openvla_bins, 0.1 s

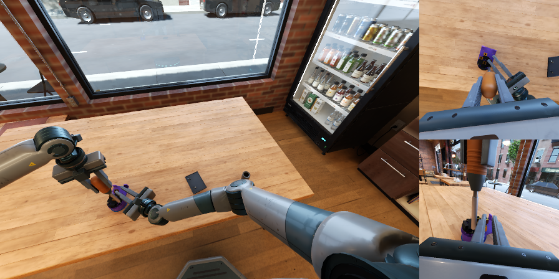R -421 245 737, -86 -22 46, 48 -63 60, 17. L -418 185 609, 0 68 73, 87 -36 34, 34. Base. Camera 778, 0 -69 -73

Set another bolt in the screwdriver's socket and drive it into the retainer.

128 128 128 128 128 128 34 128 128 128 128 128 128 49 128 128 128
